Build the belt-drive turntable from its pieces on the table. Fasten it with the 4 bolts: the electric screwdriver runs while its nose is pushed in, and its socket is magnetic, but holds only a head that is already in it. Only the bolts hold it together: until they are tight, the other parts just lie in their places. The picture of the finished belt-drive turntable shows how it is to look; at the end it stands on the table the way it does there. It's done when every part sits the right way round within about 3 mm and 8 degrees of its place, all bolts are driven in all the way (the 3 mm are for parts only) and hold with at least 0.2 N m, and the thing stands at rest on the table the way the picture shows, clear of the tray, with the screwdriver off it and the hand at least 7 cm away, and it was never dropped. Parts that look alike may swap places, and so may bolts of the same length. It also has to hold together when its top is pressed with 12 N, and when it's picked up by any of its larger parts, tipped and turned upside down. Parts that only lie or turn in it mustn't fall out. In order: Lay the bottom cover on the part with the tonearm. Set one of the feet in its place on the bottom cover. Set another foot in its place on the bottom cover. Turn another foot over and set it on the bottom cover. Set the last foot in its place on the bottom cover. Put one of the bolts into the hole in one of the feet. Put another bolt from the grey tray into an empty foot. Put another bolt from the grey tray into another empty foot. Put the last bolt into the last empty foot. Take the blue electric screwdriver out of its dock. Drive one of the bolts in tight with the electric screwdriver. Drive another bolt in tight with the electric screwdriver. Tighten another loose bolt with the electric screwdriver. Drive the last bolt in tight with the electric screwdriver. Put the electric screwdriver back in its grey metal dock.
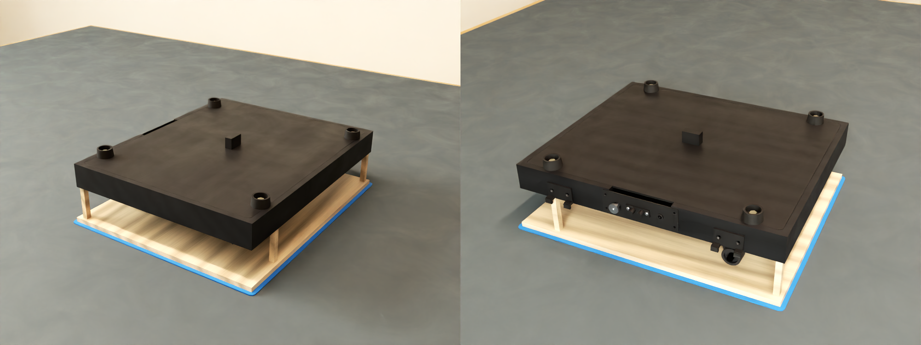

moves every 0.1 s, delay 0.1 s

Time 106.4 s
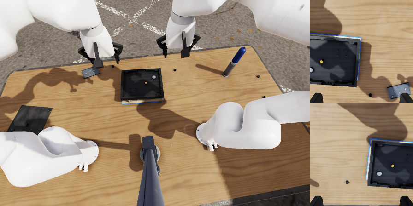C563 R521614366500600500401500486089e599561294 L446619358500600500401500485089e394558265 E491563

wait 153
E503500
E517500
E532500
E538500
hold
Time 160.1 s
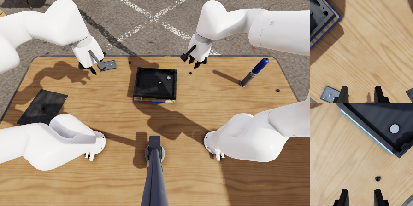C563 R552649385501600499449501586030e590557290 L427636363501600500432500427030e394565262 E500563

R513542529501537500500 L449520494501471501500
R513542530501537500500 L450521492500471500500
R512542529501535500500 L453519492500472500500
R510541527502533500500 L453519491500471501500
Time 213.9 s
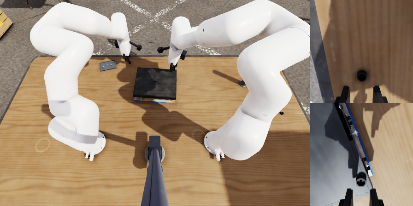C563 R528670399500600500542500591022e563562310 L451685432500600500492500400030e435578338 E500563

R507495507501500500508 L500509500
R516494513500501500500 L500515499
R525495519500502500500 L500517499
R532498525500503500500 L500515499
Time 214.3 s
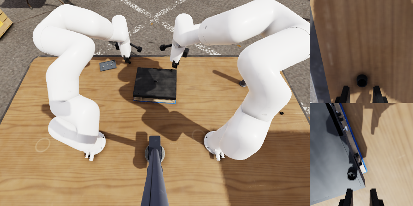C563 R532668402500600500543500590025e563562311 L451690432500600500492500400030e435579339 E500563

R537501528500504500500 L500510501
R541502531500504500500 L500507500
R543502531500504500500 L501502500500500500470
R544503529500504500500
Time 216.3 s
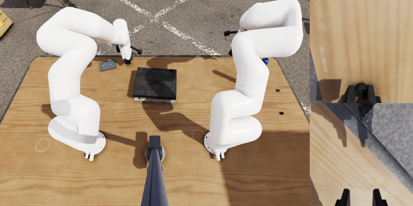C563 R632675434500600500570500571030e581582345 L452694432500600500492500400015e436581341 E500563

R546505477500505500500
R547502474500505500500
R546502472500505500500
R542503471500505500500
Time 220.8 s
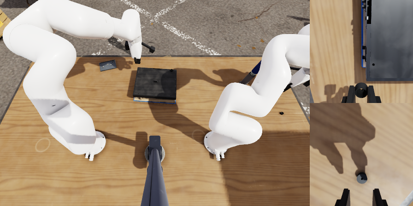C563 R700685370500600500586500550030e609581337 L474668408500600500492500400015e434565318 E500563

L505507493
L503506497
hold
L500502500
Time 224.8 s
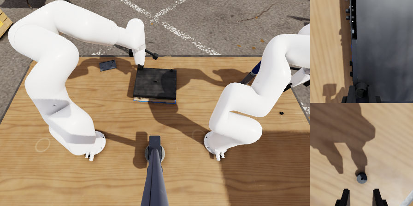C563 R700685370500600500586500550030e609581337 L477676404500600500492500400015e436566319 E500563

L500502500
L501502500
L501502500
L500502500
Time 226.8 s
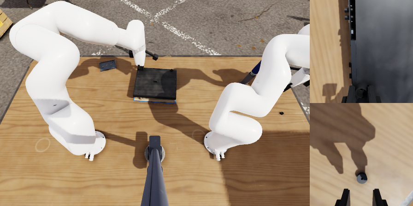C563 R700685370500600500586500550030e609581337 L477677403500600500492500400018e436566319 E500563

hold
L499498500
L499495500
L499489500
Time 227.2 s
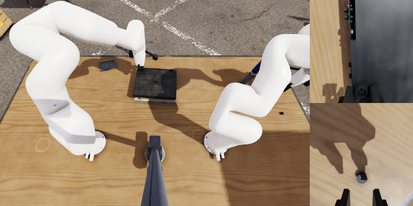C563 R700685370500600500586500550030e609581337 L477677403500600500492500400023e436566319 E500563

L500485500
L501485501
L500489500
L500494499
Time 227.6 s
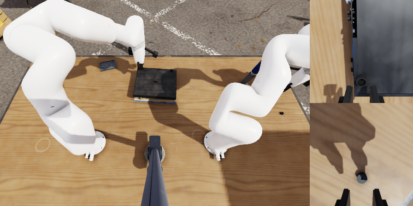C563 R700685370500600500586500550030e609581337 L477671404500600500492500400023e434565317 E500563

hold
L500500500
hold
hold
hold
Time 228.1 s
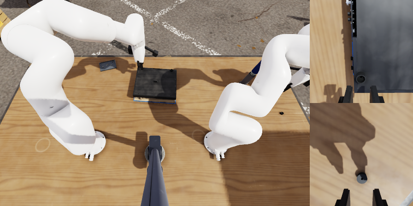C563 R700685370500600500586500550030e609581337 L477670403500600500492500400023e434564317 E500563

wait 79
R500502500 L500498500500500499500
R500505501 L501496499500500498500
R500510501 L502492498500500494500
R499514502 L504490494499500487500
R499516501 L506488493498499480500
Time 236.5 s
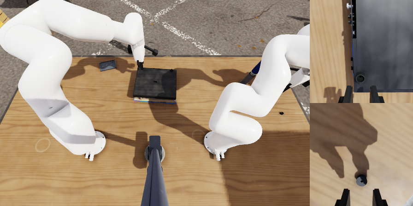C563 R700687370500600500586500550030e609582338 L477668403504600500492500400023e433563315 E500563

R500515501 L509489490498498474500
R501509499 L509491488498498470500
R500505500500500500470 L508491488498498468500
L510491487498498467500
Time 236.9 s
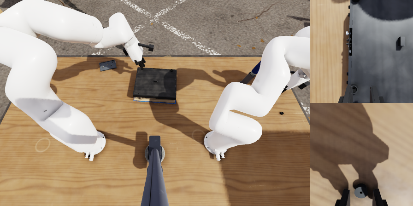C563 R700693370500600499587500550030e611584339 L481663399538592498494500400023e426560310 E500563

L511491486498499465500
L509490487498498465500
L509489489498498466500
L509489488499498467500
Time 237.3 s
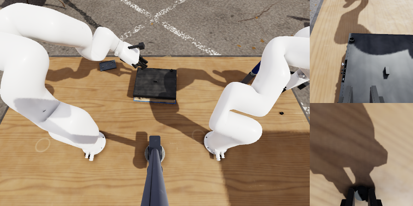C563 R700694371500600499586501550017e611584339 L485659393577563497497500400023e422560310 E500563

L507490488499498467500
L506490490499498469500
L505490491500499472500
L504492494500499478500
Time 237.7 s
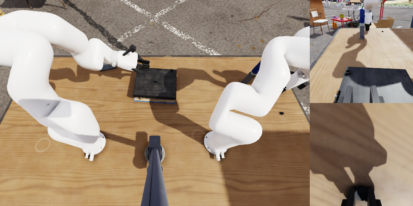C563 R700694371500600499586500550016e611584339 L488655389597523499499500400023e421562317 E500563

L502496495500499486500
L501498498500499492500
L499500499
hold
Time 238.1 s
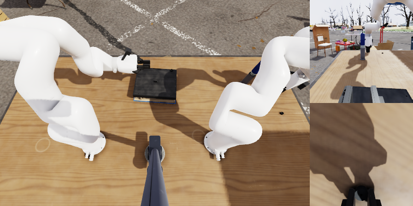C563 R700694371500600499586500550016e611584339 L489652387600501501501501400023e421565324 E500563

hold
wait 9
R500498500
R499493500501500500500
R496486499502500500500
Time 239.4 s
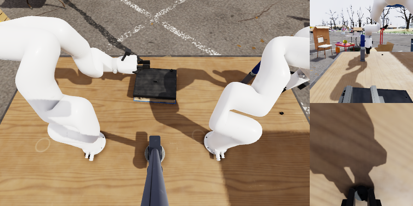C563 R700694371500600499586501550016e611584339 L489652387600500501501500400023e420566324 E500563

R491480498503500502500
R483475498505500504500
R474468497509500505500
R467467497511500506500
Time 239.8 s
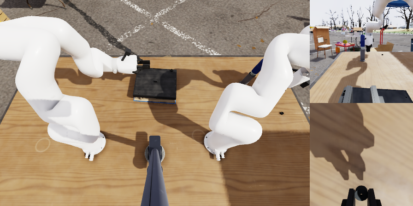C563 R695685370497600505586500550016e608578334 L489652386600500501501500400023e420566324 E500563

R464469497512500508500
R461470498512500509500
R458469497513500509500
R456468498514500509500
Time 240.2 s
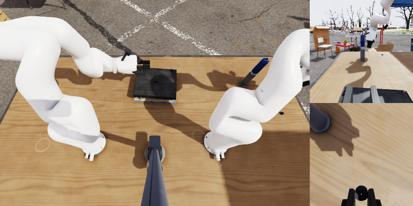C563 R680672369488597522587500550016e600565318 L489652387600499501501500400023e420566324 E500563

R456468497515500509500
R456470498514499509500
R456472499514499509500
R456476500514500509500
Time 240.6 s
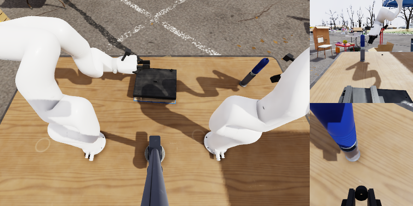C563 R661658368476587542587499550016e592558295 L489652387600499501501500400023e420566324 E500563

R455476499515500509500e486503445
R453476498516499510500
R453478499516498510500
R453480500516497510500
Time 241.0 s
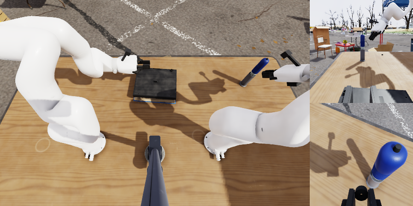C563 R642647367465572560586500550016e586559272 L489652387600499501501500400023e420566324 E500563

R451481501516495511500
R449482502516492512500
R449485503516490512500
R449487504516489512500
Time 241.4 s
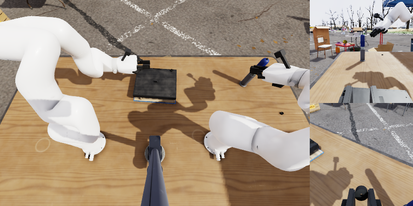C563 R621639368451550571582501557016e582565256 L489652387600499501501500400023e420566324 E500563

R451488503516488513500
R451489503514487513500
R448492503513486513500
R445496504511486513500e523494516
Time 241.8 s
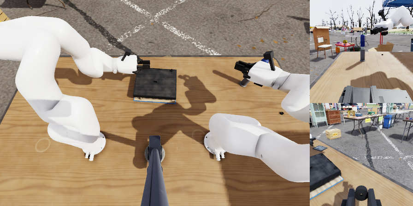C563 R599634369431523569571500571016e588568250 L489652387600500501501500400023e420566324 E500563

R445499505508486511500
R445501506506486508500
R451503507504487505500
R452505507502488503500
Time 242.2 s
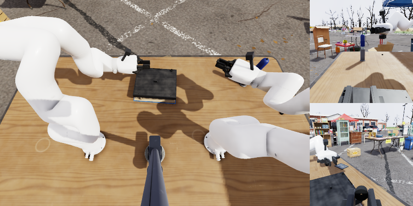C563 R575633371416503554554500584016e597564260 L489652387600500501501500400023e420566324 E500563

R450507508501487501500
R451509509500488500500
R453510510500488500500
R455513511500488500500
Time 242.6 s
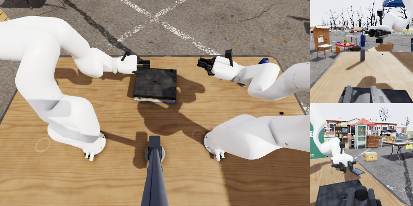C563 R554635375407500537537500593016e599559278 L489652387600500501501500400023e420566324 E500563

R454516511500488500500
R454519511500488501500
R455520513500488501500
R456521513500488500500
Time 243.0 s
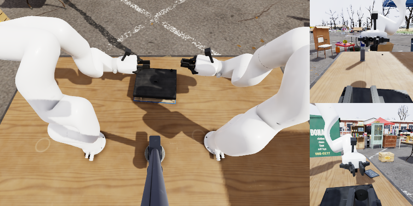C563 R534642380402501519519500598016e583558303 L489652387600500501501500400023e420566324 E500563

R457520513500489500500
R460518511499492501500
R462513509500494501500
R467508506500497500500
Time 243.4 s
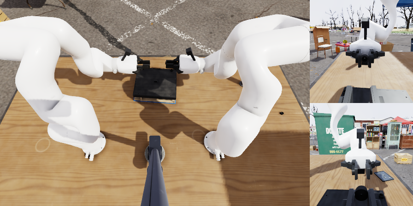C563 R515650385400500503503500600016e565566321 L489652387600500501501500400023e420566324 E500563

R472504502
R480502500
R488500500
R493499500500500500500
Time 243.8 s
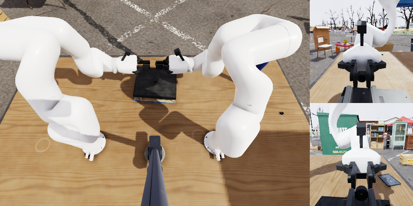C563 R502653386400500500500500600016e560568322 L489652387600500501501500400023e420566324 E500563

hold
hold
hold
hold
hold
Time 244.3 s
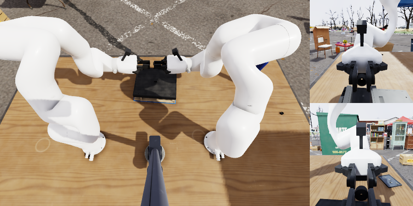C563 R501652386400500500500500600016e560568322 L489652387600500501501500400023e420566324 E500563

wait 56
L501500500
L504500500
L506500499
L506501499
L505501499
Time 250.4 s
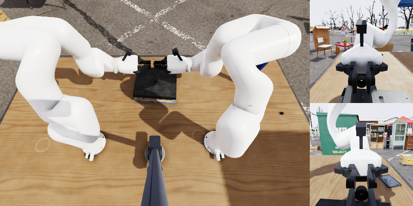C563 R501652386400500500500500600016e560568322 L490652386600500501501500400023e421566324 E500563

L506501499
L505500500
L504500500
L504500501
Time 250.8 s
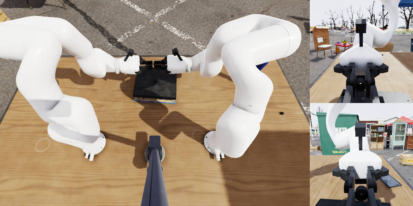C563 R501652386400500500500500600016e560568322 L493653386600500501501500400023e421566325 E500563

L504500500
L502500500
L502500500
hold
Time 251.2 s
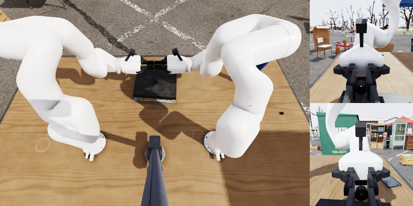C563 R501652386400500500500500600016e560568322 L494653386600500501501500400023e422566325 E500563

L502500500
hold
hold
L500500500
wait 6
L500500500500501500478
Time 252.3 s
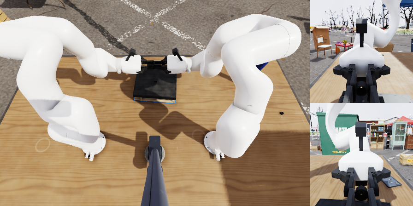C563 R501652386400500500500500600016e560568322 L495653386600500501501500400023e422566325 E500563

hold
hold
hold
hold
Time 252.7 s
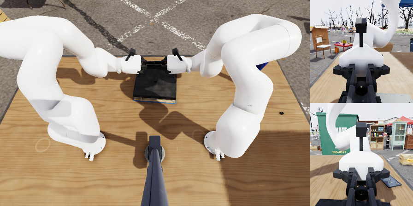C563 R501652386400500500500500600016e560568322 L494653386600500500500500400016e422566325 E500563

hold
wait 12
R500500500500500500515
R500500500500500500514e496501499
hold
